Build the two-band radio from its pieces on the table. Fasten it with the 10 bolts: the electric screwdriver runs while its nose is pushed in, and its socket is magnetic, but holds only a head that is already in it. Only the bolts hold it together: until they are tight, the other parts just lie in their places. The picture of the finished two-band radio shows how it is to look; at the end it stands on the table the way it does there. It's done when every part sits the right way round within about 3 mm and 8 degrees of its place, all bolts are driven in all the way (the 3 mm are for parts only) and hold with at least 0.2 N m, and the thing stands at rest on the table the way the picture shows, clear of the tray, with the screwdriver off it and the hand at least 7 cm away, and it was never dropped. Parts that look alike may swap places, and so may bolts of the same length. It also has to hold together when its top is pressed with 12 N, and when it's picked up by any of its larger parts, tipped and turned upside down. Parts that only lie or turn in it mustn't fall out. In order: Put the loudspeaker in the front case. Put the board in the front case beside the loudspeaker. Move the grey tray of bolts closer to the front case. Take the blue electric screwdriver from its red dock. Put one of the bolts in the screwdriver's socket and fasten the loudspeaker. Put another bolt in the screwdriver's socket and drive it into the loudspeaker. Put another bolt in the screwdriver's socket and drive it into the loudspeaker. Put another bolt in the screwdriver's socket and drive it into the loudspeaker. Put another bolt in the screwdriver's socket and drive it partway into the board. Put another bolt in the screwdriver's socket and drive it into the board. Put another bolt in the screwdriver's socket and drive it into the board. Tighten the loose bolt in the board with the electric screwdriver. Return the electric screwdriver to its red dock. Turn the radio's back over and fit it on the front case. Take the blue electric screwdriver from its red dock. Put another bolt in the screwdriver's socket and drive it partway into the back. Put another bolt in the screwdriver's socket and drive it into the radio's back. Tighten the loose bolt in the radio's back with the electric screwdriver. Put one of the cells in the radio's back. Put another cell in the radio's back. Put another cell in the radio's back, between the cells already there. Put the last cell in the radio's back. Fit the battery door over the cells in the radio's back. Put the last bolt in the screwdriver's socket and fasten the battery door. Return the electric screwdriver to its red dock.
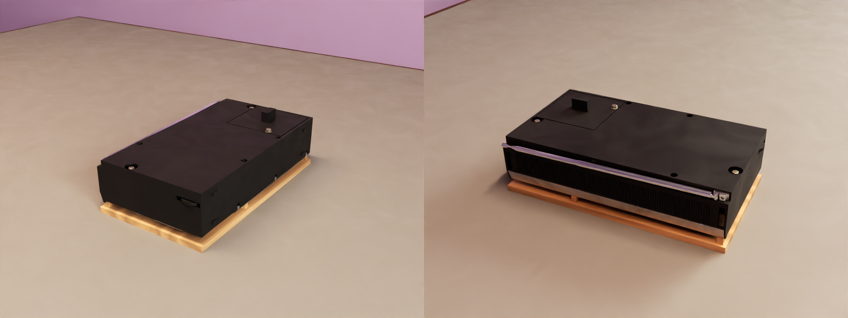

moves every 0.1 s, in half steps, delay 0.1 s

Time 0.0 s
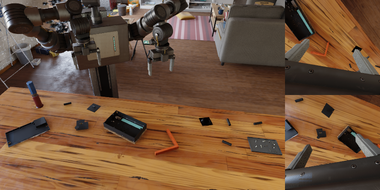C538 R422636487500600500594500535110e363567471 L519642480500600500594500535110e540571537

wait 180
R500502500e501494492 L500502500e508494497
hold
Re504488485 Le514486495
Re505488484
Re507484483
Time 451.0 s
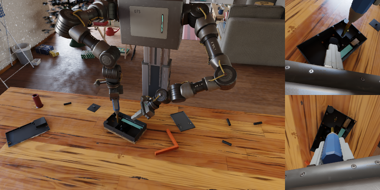C538 R458680457500600500487500599034e413575478 L480699451423562488484500599000e593633452

R500498503
R498498501
hold
R500500500
R501500502
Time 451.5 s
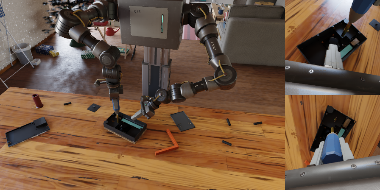C538 R458680457500600500487500599034e413576478 L480699451423562488484500599000e593633452

hold
R500502503
R498506501
R500512500
R500514500
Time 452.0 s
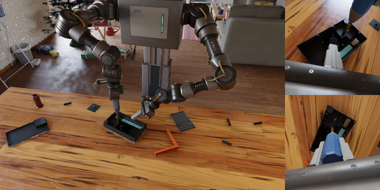C538 R458680458500600500487500599034e413576478 L480699451422562488484500599000e593633452

R500516500
hold
hold
hold
hold
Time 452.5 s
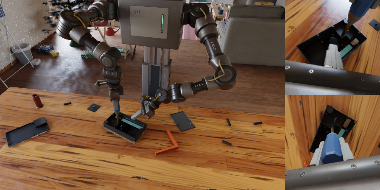C538 R459682458499600500487500599034e413577478 L480699452422562488484500599000e593633452

hold
R498508501
hold
hold
R500508500
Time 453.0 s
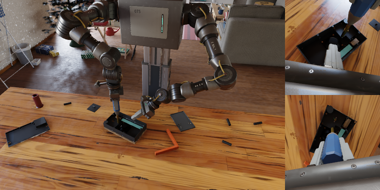C538 R458682458500600500487500599034e413577478 L480699452422562488484500599000e593633452

hold
hold
L499502498
L492506499
R498508501 L480514497
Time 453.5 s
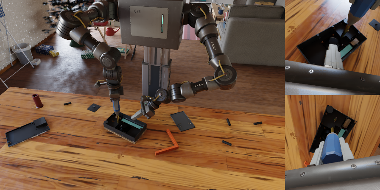C538 R459682458499600500487500599034e413577478 L480699451422562488484500599000e593633452

L468522496
L459530495
R499508498 L457532492
L461532491e456516500
R500508500 L474524494
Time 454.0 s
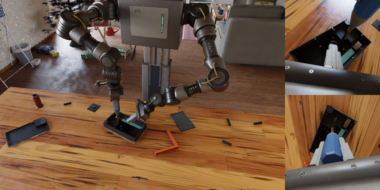C538 R458682458500600500487500599034e413577478 L472705450422562488484500599000e584637452

R500508500 L486518498
L494512499
R500510500 L497512500
L500512500
L500512500
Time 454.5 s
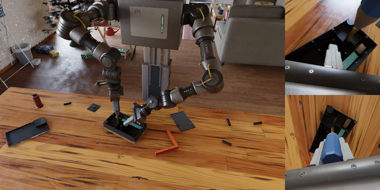C538 R459682458499600500486500599034e413578478 L468710450422562488484500599000e579640453

R497510500 L500512500
L499508498
hold
R499510498 L502510499
hold
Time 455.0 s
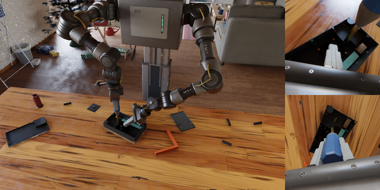C538 R458682458500600500486500599034e413578478 L468711450422561488484500599000e579640454

hold
hold
hold
hold
hold
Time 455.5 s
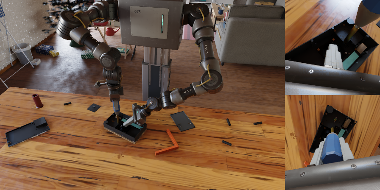C538 R458682458500600500487500599034e413578478 L468711450422561487484500599000e579641454

hold
R500508500
R500502500
R500492500
R498484501e498482501
R498478501
R498464501
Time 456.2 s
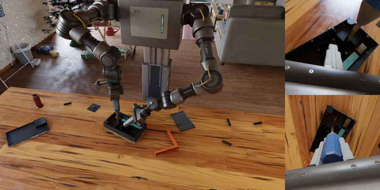C538 R459681458499600499487500599034e413576478 L468711450422561488484500599000e579640454

R500464500
hold
R499492498
R499498498
hold
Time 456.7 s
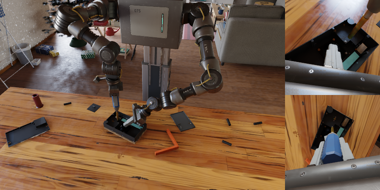C538 R458675458499600500487500599034e412572479 L468711450422561488484500599000e579640454

hold
hold
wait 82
R500490500 L506502501
R498478501 L510490500
R486456505 L520466500
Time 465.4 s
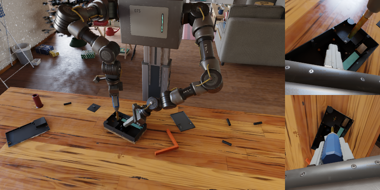C538 R458675458500600500487500599034e412571479 L468711450422561488484500599000e579640454

R466438515 L533436501
R436440524500506500500e438450540 L554426500500502497500
R411460535500514500500 L577436494501502492500
R397478538502524499500 L598456485503500480500
R393486536502534499500e408488564 L612474480505500466500
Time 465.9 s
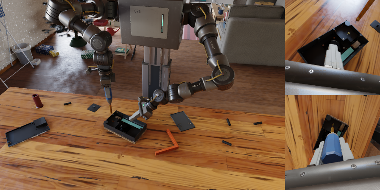C538 R445663463500600500493500600034e396562489 L481697449425565488485500599000e595627449

R393488536500544500500 L618488476508500457500
R392488539500550500500 L620490475508500453500e519404469
R393490540500552500500 L620488475509500451500
R389490541501552502500e424498582 L624484477510500449500
R389490538501552502500 L624484477510500449500
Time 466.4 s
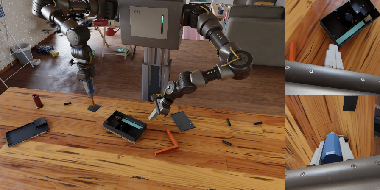C538 R420661471500600500528500596034e378561504 L507693444449585492484500599000e601609444

R391488537500552500500 L624484479507500448500
R391492537500554500500e441506590 L622486481508500450500
R391492537500554500500 L614484479508500453500
R389490538501554502500 L593486482506500461500
R389488538500552500500 L567490486504500472500
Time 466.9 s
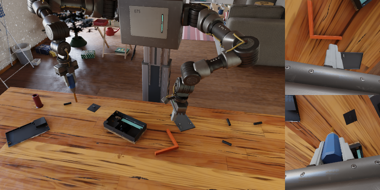C538 R393659481500600500567500574034e363562526 L536689439487599498484500599000e601593441

R391488537500552500500e470510581 L540494493504500485500
R392490539500554500500
R394488538501554502500 L507500500500500497500
R394486535501552502500
R391486534501552502500 L500502500
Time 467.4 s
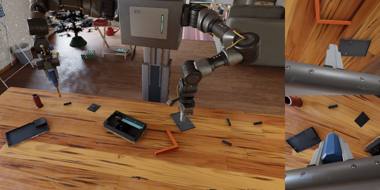C538 R366657491501600500593499536034e355566546 L546687437499600500484500599000e600590440

R390486536501552502500e492506540
R390488536501548502500
R390488536498542501500
R393492536500534503500
R399498534501524502500
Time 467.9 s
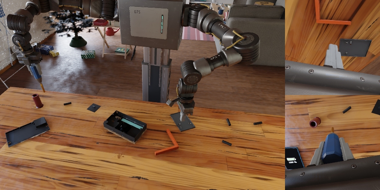C538 R339654500501600500600499494034e353569556 L546687436500600500484500599000e599590440

R418514527501514502500
R443532520
R468542511
R486538505
R497522500
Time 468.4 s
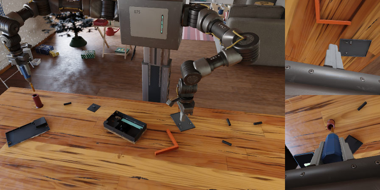C538 R321660507501600500598499482034e352573555 L546687436500600500484500599000e599590440

R502508499
hold
hold
hold
hold
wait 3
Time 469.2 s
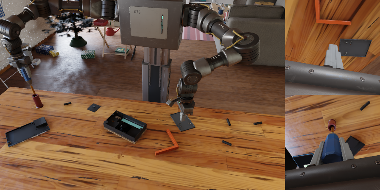C538 R320663507501600500598499482034e352574554 L546687437500600500484500599000e599590440

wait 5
R500500500
R498504501
R497512500
R498518501e498520501
R501530502 Le496492498
R501544502
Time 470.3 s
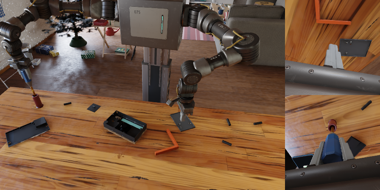C538 R320668507501600501598499482034e352578554 L546688437500600500484500599000e599590440

R500552500
R500558500
R500550500
R500536500
R502522499498500501500e500522500
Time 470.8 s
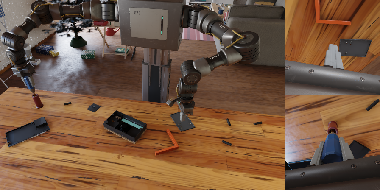C538 R319680507501600501598499482034e352583551 L546687436500600500484500599000e599589440

R502516499
R500516503
R500516500
R501514502
R503514500
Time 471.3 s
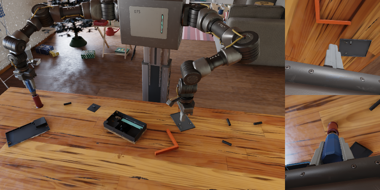C538 R319685507500600500598500482034e352587550 L546687437500600500484500599000e599589440

R501512502
R501512502
R500508500
R500504500
hold
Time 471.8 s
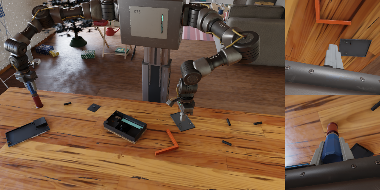C538 R320689507500600500598500482034e352589549 L546687437500600500484500599000e599589440

hold
hold
R500502500501500502522
hold
hold
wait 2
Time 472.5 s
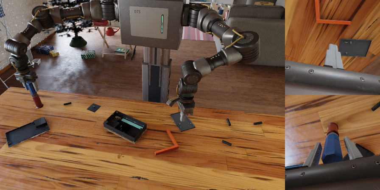C538 R319689507500600501598500482056e352589549 L546687437500600500484500599000e599589440

hold
R500498500
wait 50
R501492502
R501480502
R498456501
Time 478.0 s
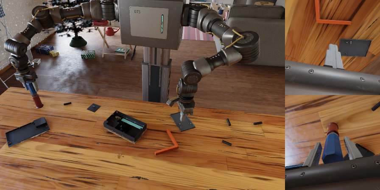C538 R319688507500600501598500482056e352589549 L546687437500600500484500599000e599589440

R498432501
R500418500
R502414499
R500430500
R500450500
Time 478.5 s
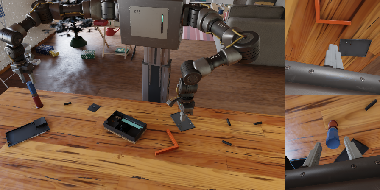C538 R319670507500600500598500482056e352581554 L546687437500600500484500599000e599589440

R501474502
hold
hold
R500500500
hold
B500500502
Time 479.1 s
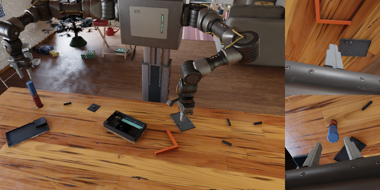C538 R319666507500600501598500482056e352580555 L546687437500600500484500599000e599589440

R505500486500498500500 L510500503500498500500 B500500514
R514500455500494500500 L530500508500494500500 B500500532
R530498419500488500500 L555500514500488500500 B500500547
R541494413500486500500 L562502517500486500500 B500500550
R532494445 L541502512 B500500541
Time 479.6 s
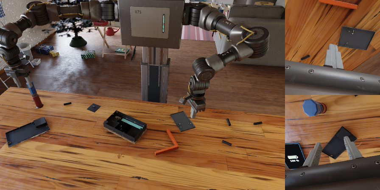C538 R330666479500600500600500497056e355580535 L564687443500600500470500595000e613589449

R501498504500500500500 L500500500500500500500 B500500522
R462504560500510500500 L456496487500510500500
R445508584499514498500e471498573 L436494480500512500500
R456506569499510498500 L448496483499510498500
R481498536 L476500488500506500500
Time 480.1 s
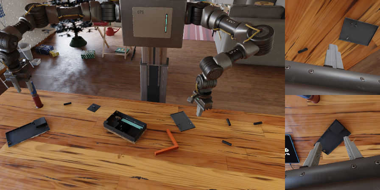C538 R332666475500600500600500499056e357580525 L567687444500600500467500595000e621589457

R501494512501502502500 L500504493
hold
R500498503 L499500498
hold
hold
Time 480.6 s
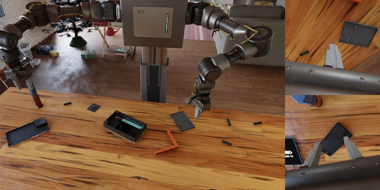C538 R331665477500600501600500498056e355579529 L566687443499600500469500595000e618589455

hold
hold
hold
R500500500500500500505
R500508497500496500500
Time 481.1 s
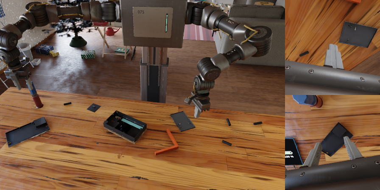C538 R331665478500600501600500498056e355579530 L565687443500600500469500595000e617589455

R504518492500490500507
R513538483500478500500
R520558473500466500505
R524576465500454500500
R526586461498448501505
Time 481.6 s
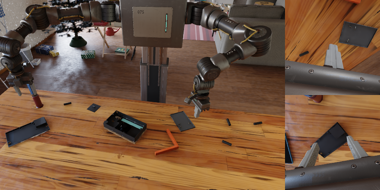C538 R333674474500600501599500516070e356582526 L565687443500600500469500595000e617589455

R528592460497446500500
R526590461497446500500
R525586467500456500500
R521580475500472500500
R514572482498486501500
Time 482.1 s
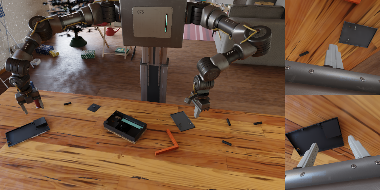C538 R340697464500600501583499555075e362593513 L565687443500600500469500595000e617589455

R506564491
R502550496
R502538499
R502522499
hold
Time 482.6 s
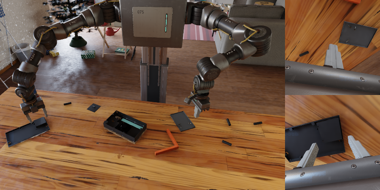C538 R341710463500600500581500559075e367603507 L565687443500600500469500595000e617589455

hold
hold
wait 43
R500502500
R498512501
R496524501
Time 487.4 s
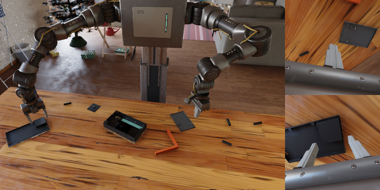C538 R341711462500600500581500558075e368605506 L565687443500600500469500595000e617589455

R497532500
R499534498
R499530498
R500522500500498500500
R500510500
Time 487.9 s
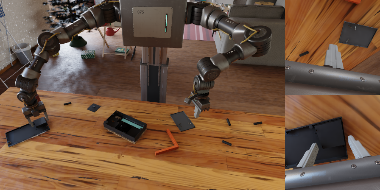C538 R340718462500600500581500558075e372611504 L565687443500600500469500595000e617589455

R500502500500500500500
hold
R500500500500500500460
R500500500500500500460
R501500502500500500460
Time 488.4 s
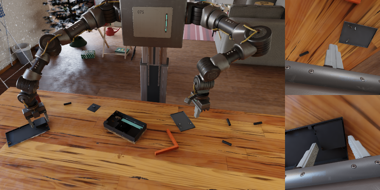C538 R340719462500600500581500559072e373612503 L565687443500600500469500595000e617589455

R501498502500500500460
R500498500500500500490
R500500500500500500490
R502500499500500500490
hold
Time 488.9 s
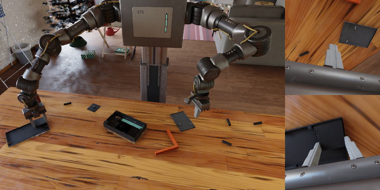C538 R340719462500600500581500559058e373612503 L565687443500600500469500595000e617589455

hold
hold
hold
hold
hold
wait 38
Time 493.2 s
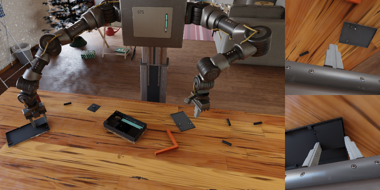C538 R340719462500600500581500559058e373612503 L565687443500600500469500595000e617589455

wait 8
R500490500e494484499 L493498497500500507500
R500478500 L482496496502500516500
R506456498 L464494494505498534500
R520432498 L444490491509496553514
R551426495499496498500 L426482487511496569509
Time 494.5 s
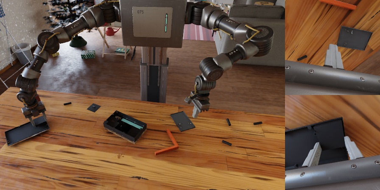C538 R341714462500600500581500559058e368604505 L560687442484599503469492595000e624592459

R582438494500492493500 L417474484510496579513
R607458494498484487500 L413468482511496586500
R617470491498478480500 L413466482512496588510
R622476491494470475500e491480509 L415464482514496587500
R621474489491462467500 L420462482515496588500
